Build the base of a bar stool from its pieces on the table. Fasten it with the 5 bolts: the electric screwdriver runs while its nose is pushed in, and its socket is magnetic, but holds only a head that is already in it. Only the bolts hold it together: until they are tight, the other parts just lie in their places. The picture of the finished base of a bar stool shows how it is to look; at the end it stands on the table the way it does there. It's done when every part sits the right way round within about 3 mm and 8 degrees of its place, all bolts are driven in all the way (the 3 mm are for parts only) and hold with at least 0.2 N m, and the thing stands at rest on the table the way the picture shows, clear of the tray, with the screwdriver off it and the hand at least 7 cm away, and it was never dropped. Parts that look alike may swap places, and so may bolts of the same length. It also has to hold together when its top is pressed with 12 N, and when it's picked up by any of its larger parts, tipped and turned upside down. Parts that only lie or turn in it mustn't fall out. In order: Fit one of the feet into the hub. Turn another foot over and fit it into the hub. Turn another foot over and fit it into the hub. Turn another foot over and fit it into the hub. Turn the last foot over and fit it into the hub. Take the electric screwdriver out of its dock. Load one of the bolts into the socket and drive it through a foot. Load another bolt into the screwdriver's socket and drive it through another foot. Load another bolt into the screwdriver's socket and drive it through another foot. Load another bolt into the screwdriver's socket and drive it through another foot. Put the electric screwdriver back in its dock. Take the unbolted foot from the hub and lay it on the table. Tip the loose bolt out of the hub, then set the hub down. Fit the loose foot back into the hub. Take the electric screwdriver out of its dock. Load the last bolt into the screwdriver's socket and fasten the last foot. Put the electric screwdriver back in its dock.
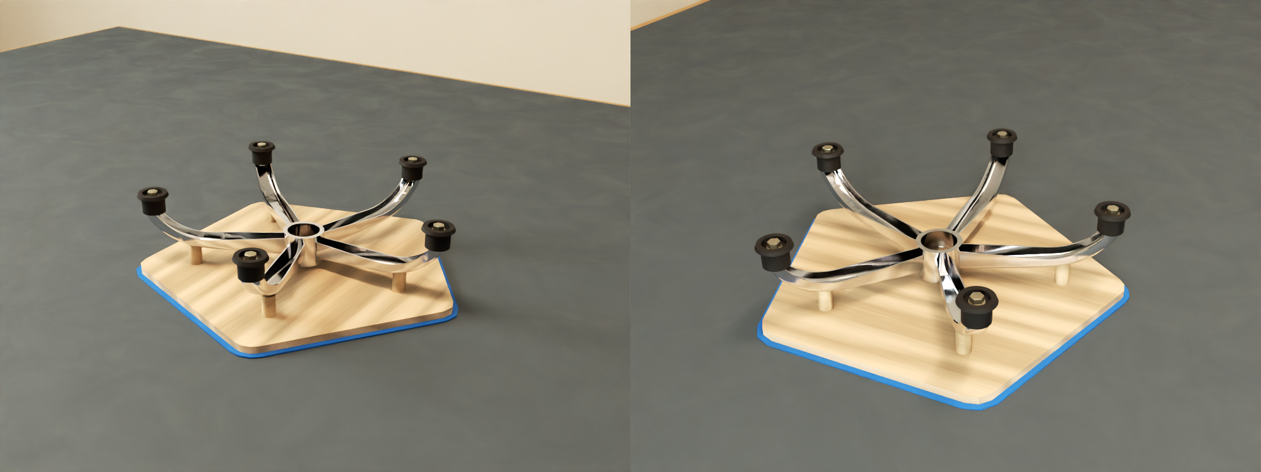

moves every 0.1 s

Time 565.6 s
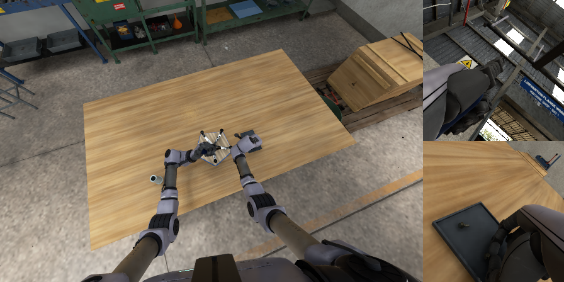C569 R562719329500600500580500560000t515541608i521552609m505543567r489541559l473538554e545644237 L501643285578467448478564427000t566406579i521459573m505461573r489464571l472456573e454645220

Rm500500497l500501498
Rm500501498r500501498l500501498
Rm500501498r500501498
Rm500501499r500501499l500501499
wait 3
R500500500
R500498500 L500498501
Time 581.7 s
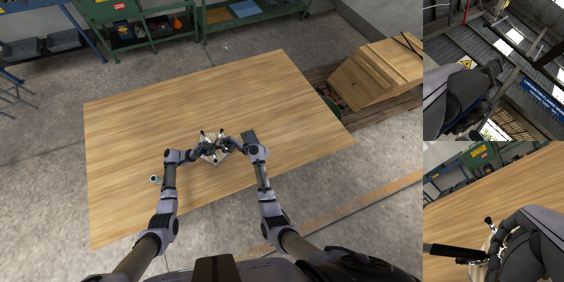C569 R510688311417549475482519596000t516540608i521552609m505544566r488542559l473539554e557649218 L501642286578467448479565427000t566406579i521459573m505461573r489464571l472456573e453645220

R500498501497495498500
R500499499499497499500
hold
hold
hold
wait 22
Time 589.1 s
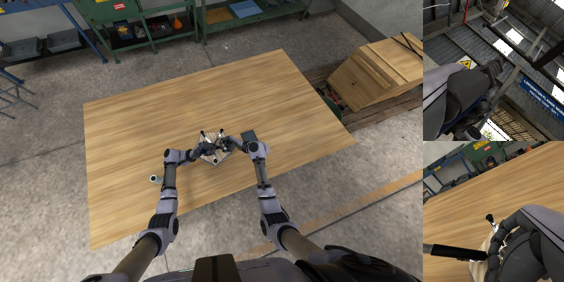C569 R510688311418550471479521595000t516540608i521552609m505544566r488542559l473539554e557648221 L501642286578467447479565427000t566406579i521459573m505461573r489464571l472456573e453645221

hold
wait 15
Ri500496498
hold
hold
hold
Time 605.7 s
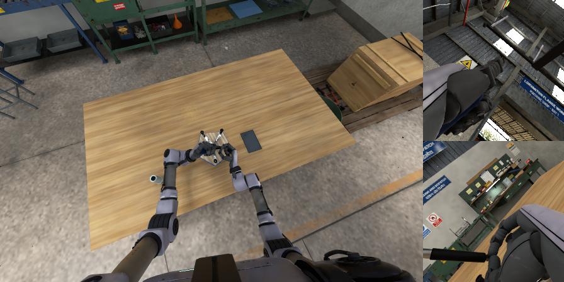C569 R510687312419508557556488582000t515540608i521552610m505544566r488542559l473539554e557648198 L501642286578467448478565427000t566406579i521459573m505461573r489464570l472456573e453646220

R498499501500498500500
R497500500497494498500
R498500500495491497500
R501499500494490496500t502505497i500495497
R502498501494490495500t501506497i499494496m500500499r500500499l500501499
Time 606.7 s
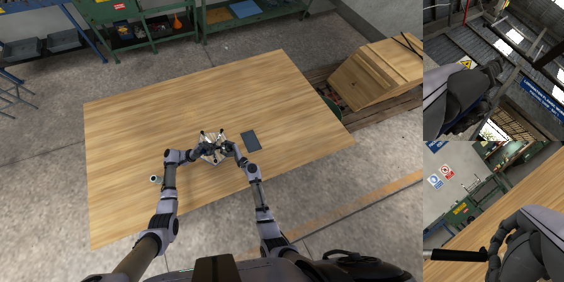C569 R510687311406528521522502598000t515541608i521552610m505544563r488543557l472540551e554648200 L501642286578467448479565427000t566406579i521460573m505461573r489464571l472456573e453646220

R501499502492486494500r500500499
R500499501492486494500t502504498i500496497
R501499501492486494500m500500501r500499501l500499501
R501499501492486495500m500500502r500499502l500499502
R500499502492485494500m500500503r500499503l500499502
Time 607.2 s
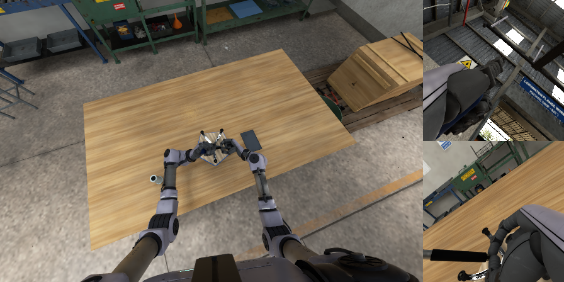C569 R510688311408538492497515599000t515541608i521552610m505544565r488542557l472540553e557649209 L501642286578467448479565427000t566406579i521460573m505461573r489464571l472456573e453646220

R500499502492486494500
R499499502492486494500
R499499501492487495500
R499499501495492497500
hold
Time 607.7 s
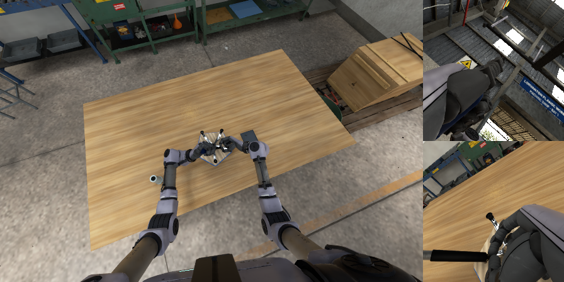C569 R510688311415543469480528594000t515541608i521552610m505544566r488542559l472539553e558648221 L501642286578467448479565427000t566406579i521460573m505461573r489464571l472456573e453646220

Rl500499501
hold
hold
hold
R500499500
hold
Rt502503498
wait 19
Ri499495497
hold
hold
hold
hold
hold
hold
hold
hold
hold
hold
R500500500
R501501500
R503503501
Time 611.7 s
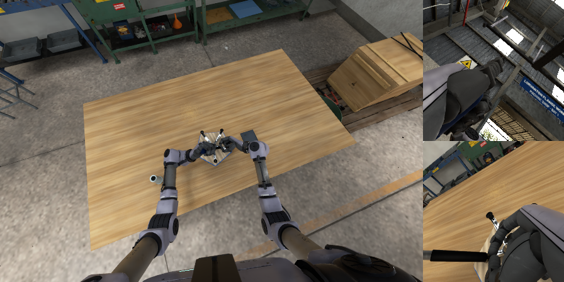C569 R510688311415543469480528594000t515540608i521552610m505544566r488542559l473538554e558648222 L501642286578467448478565427000t566406579i521460573m505461573r489464571l472456573e453646220

R505504503
R507504503
R507503502
R505502501
R503501501
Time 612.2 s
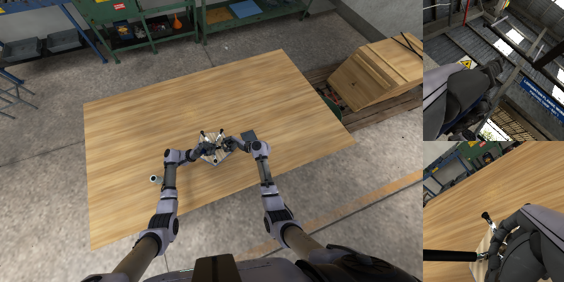C569 R513689311415543469480528594000t516540608i521552610m505544566r488542559l473538554e561648223 L501642286578467448479565427000t566406579i521460573m505461573r489464570l472456573e453645220

hold
hold
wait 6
Rt502504499
hold
hold
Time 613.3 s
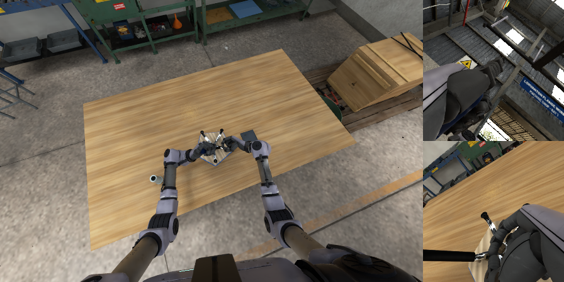C569 R513690312415543469480528594000t516540608i521552610m505544566r488542559l473538554e561648223 L501642286578467448479565427000t566406579i521460573m505461573r489464570l472456573e453645220

Rt502504498
Rt501505497i499494496l500501499
Rt501506497m500500499r500500499
Rt501507497i499493496m500500498r500501498l500501498
Rt501507496
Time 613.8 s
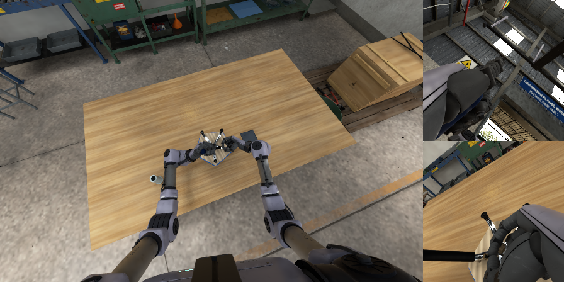C569 R513690312415543469480528594000t516540609i521552610m505545565r488542558l472539553e561648223 L501642286578467448479565427000t566406579i521460573m505461573r489464570l472456573e453645220

Rm500500498r500501498l500501498
hold
hold
Rm500500499
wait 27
R500500500501501501500
R500500499503504502500
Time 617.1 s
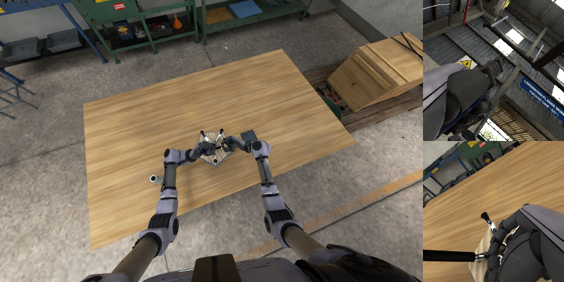C569 R513689312415543470480527594000t516540609i521551610m505545563r488543556l472540551e561648223 L501642286578467448479565427000t566406579i521460573m505461573r489464570l472456573e453645220

R500500499505509502500
R499500498508513503500
R498500498509515504500
R498501498509515505500
R499501499510515505500
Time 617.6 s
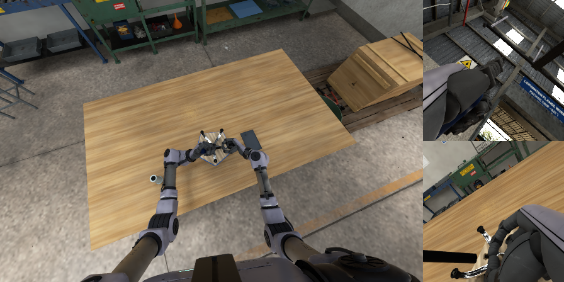C569 R513689312409541492498515599000t516540609i521551610m505545563r488543556l472540551e559649211 L501642286578467447478565427000t566406579i521460573m505461573r489464570l472456573e453645221

R499500499510515505500
R499500498509516505500
R498500498509516505500
R498500498510515505500
R499501498510515505500
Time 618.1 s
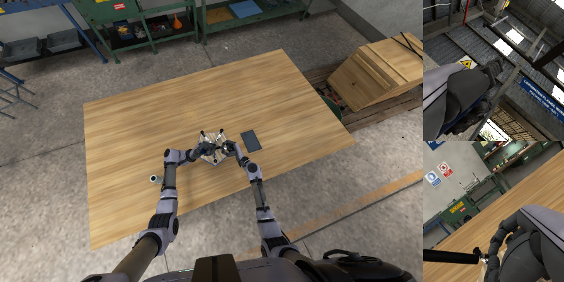C569 R512689312409530527528497596000t516540609i521551610m505545563r488543556l472540551e555648199 L501642286578467447478565427000t566406579i521460573m505461572r489464570l472456573e453645221

R499501499509515504500
R499501499507513504500t500506497
R497501499506510503500
R498500499506509503500
R498500499506509503500
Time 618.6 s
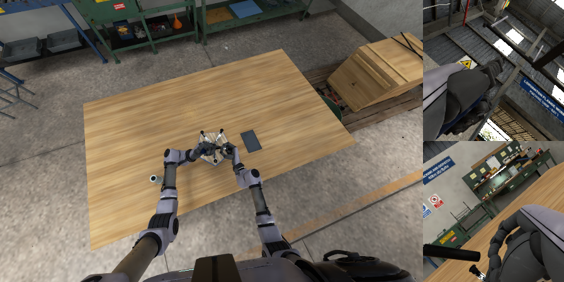C569 R511689312416520550548487587000t515542608i521550609m505545563r488543556l472540551e556648197 L501642286578467447479565427000t566406579i521460573m505461572r489464570l472456573e453645220

R499499499506509503500
R500498500505508502500
R500497500503505502500
R499497500502502501500
hold
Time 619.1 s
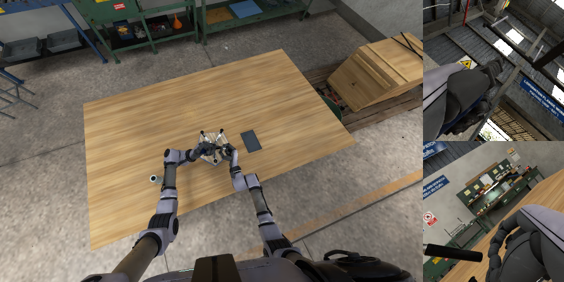C569 R511688312422514560558483579000t515542608i521550609m505545563r488543556l472540551e557648198 L501642286578467448479565427000t566406579i521460573m505461572r489464570l472456573e453645220

hold
hold
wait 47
R499499499
R499498498
R499499498
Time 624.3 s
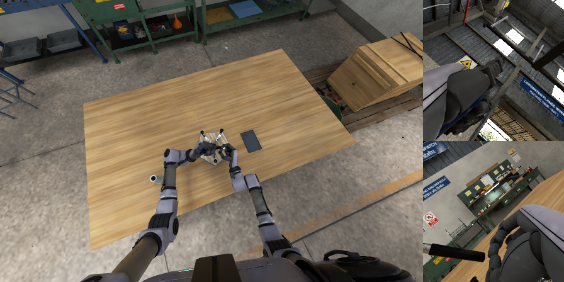C569 R510688312421513560558483580000t515542608i521550609m505545563r488543556l472540551e556648197 L501642286578467448479565427000t566406579i521460573m505461572r489464570l472456573e453645220

R499499498
R498499499
hold
R499499500
R499499500
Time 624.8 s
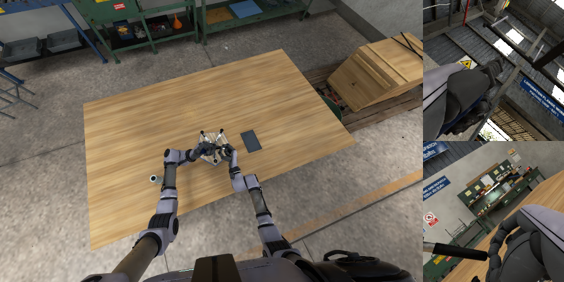C569 R510687311421513560558483580000t515542608i521550609m505545563r488543556l472540551e556648197 L501642286578467448479565427000t566406579i521460573m505461572r489464570l472456573e453645220

hold
R501500500
R501499500
R501499501
R499500501
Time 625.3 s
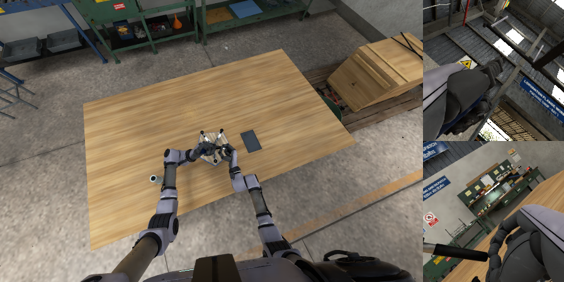C569 R510687312421513560558483580000t515542608i521550609m505545563r488543556l472540551e556648197 L501642286578467448479565427000t566406579i521460573m505461572r489464570l472456573e453645220

R498500501499498500500
R498500500498495499500
R499500500496493497500
R500500501496492496500
R501499502495491496500
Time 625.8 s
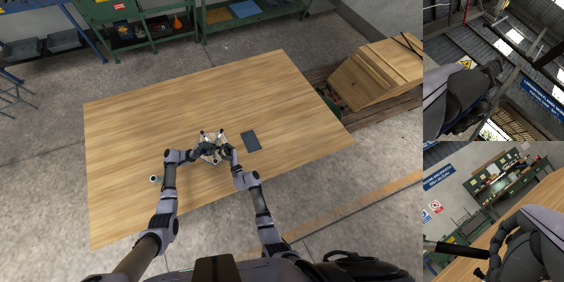C569 R509687311416519550548485586000t515542608i521550609m505545563r488543556l472540551e555648195 L501642286578467448479565427000t566406579i521460573m505461572r489464570l472456573e453645220

R502499502494490496500
R502499502494490495500
R501500502493489494500
R500500502492487494500
R500499502492486494500
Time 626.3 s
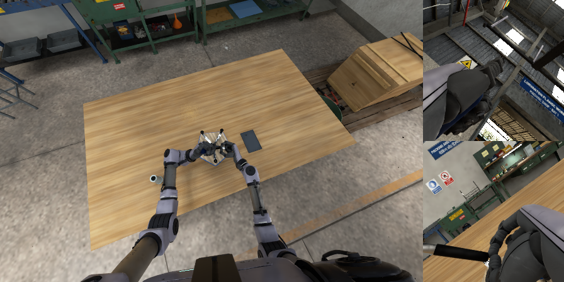C569 R509687311409532528527493596000t515542608i521550609m505545563r488543556l472540551e551648197 L501642286578467448479565427000t566406579i521460573m505461572r489464570l472456573e453645220

R501499502492486494500
R500499502492486494500
R499500502492486494500
R500500501492486494500
R501499501492486494500
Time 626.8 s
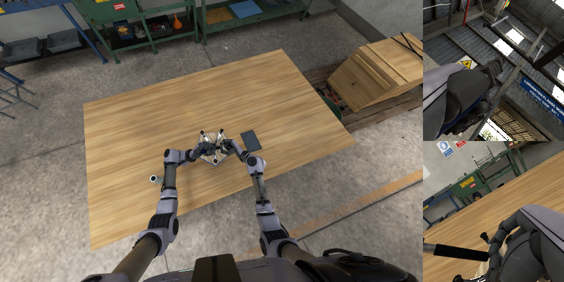C569 R509688311410543499502506600000t515542608i521550609m505545563r488543556l472540551e555649206 L501642286578467448479565427000t566406579i521460573m505461572r489464570l472456573e453646220

R501499502492486494500
R500499503493486494500
R499499502492485494500
R500500501493487494500
hold
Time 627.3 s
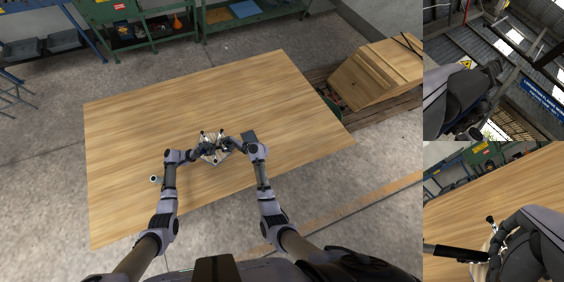C569 R510687311418550472480520596000t515542608i521550609m505545563r488543556l472540551e556649219 L501642286578467448479565427000t566406579i521460573m505461572r489464570l472456573e453646220

R500500500499497499500
hold
R500499501500500500500
hold
hold
hold
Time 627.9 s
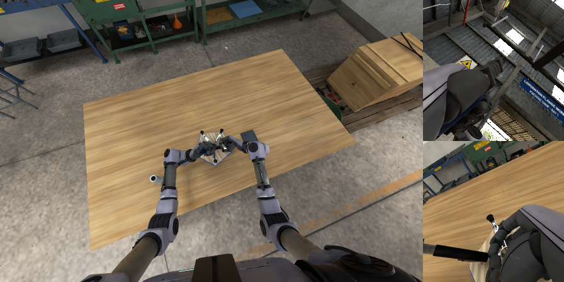C569 R510687311419550471479521596000t515542608i521550609m505545563r488543556l472540551e556648220 L501642286578467448479565427000t566406579i521460573m505461572r489464570l472456573e453645220

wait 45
R501501500
R501502501
R504505503500501499500
R507507506500503497500
R512509509499505493500t502504498i500496497m500500501r500500501
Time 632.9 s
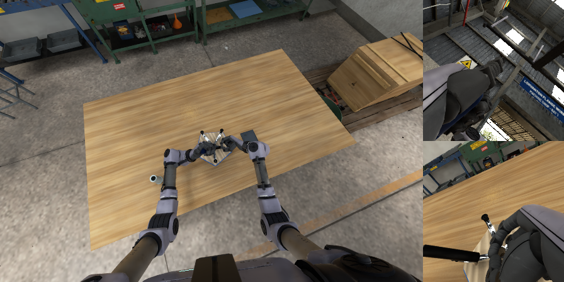C569 R512690312419553473482522596000t515542608i521550609m505545563r488543556l472540551e557648221 L501642286578467448479565427000t566406579i521460573m505461572r489464570l472456573e453645220

R516509511499508490500t501499499i500502499m500499505r500498504l500498504
R519509512498510488500t501494501i501507501m500498508r500499505l501497506
R520508512498511487500t500493501i501508501m500500506r500498507l501498506
R519507512498511486500m500500506r500499506l500499505
R519506512499511485500m500501504
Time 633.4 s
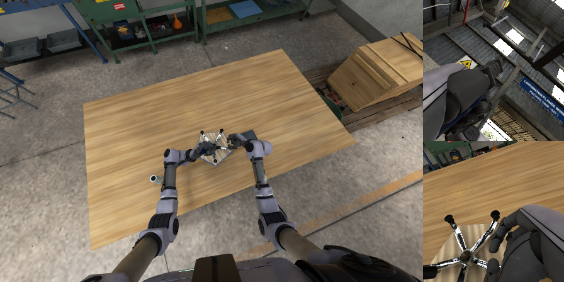C569 R523695319429569485505527596001t515535608i522558609m505543572r489540565l473537559e555648221 L501642286578467448479565427000t566406579i521460573m505461572r489464570l472456573e453645220

R520506512499511485500m500500503
R521506512498512485500r500500501
R521507513498512486500
R520507514499511486500
R519507513498511485500
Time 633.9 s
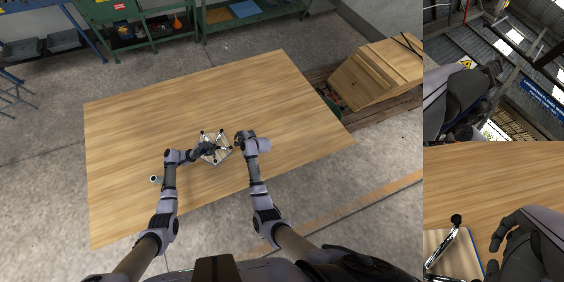C569 R535699326447585495531525592001t515534608i522558609m505543574r489540566l473537559e550648223 L501642286578467448479565427000t566406579i521460573m505461572r489464570l472456573e453645220

R518506512498512485500
R517506513499512485500
R518507513499511485500
R518506514498511486500
R519506514498511486500
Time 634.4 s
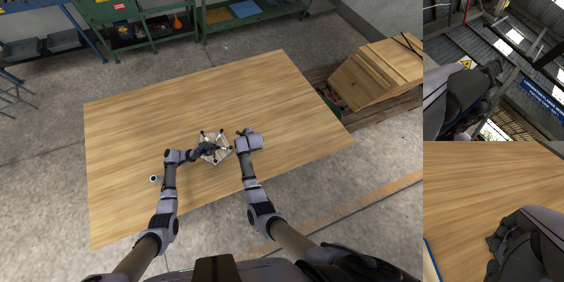C569 R545703333470595500555517582001t515534608i522558609m505543574r489540566l473537559e545646230 L501642286578467448479565427000t566406579i521460573m505461572r489464570l472456573e453645220

R519506514498512485500
R518507513499512485500
R518508513499511486500
R518509513498510487500
R515510511499508489500
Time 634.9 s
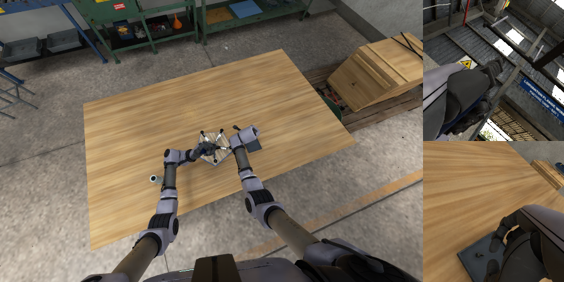C569 R556707340494600501572504569001t515534608i522558609m505543574r489540566l473537559e543642241 L501642286578467448479565427000t566406579i521460573m505461572r489464570l472456573e453645220

R510511508499506492500
R504510503500503495500
R501507502
R499504501
hold
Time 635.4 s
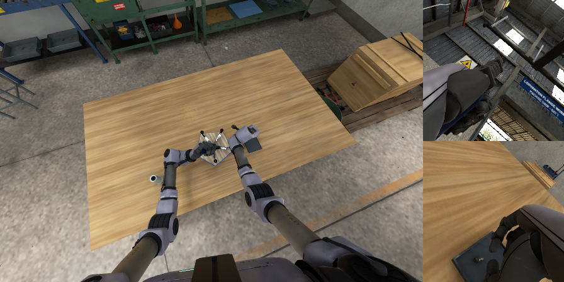C569 R558711341500600501575499566001t515534608i522558609m505543574r489540566l473537559e543640246 L501642286578467448479565427000t566406579i521460573m505461572r489464570l472456573e453645220

hold
hold
hold
hold
R500500500
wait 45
R500502501
R500503501
R500504502
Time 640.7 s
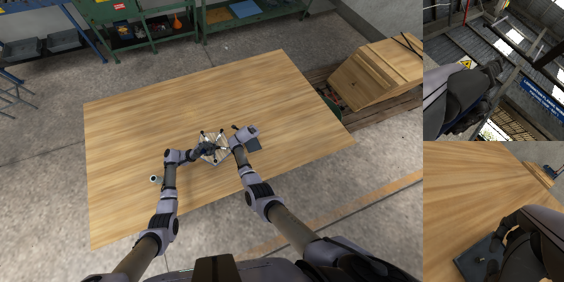C569 R558712341500600501575499566001t515534608i522558609m505543574r489540566l473537559e543640246 L501642286578467448479565427000t566406579i521460573m505461572r489464570l472456573e453645220

R500505502500499500500
R500506502
R500506501500499500500
R500505502
R500505502500499500500
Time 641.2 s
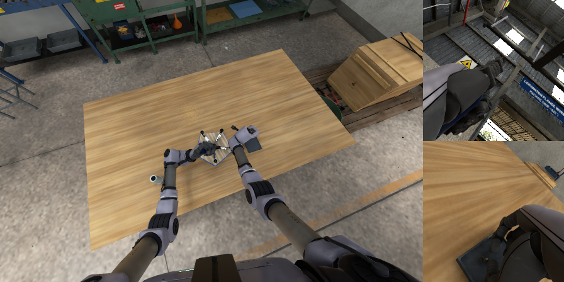C569 R558715342500600501574499567001t515534608i522558609m505543574r489540566l473537559e543639248 L501642286578467448479565427000t566406579i521460573m505461572r489464570l472456573e453645220

R500505502
R500506501500499500500
R500506501
R500506500
R501505500
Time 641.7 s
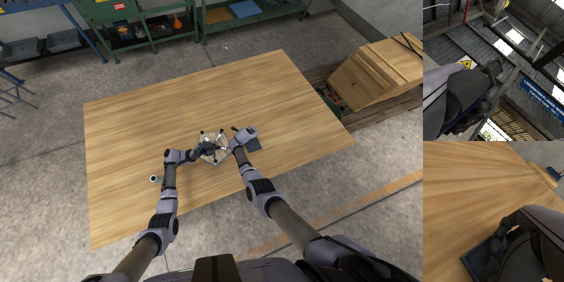C569 R558718343500600501573499568001t515534608i522558609m505543574r489540566l473537559e544638250 L501642286578467448479565427000t566406579i521460573m505461572r489464570l472456573e453645220

R501506500
R500505500
R500503499
R500500500
hold
hold
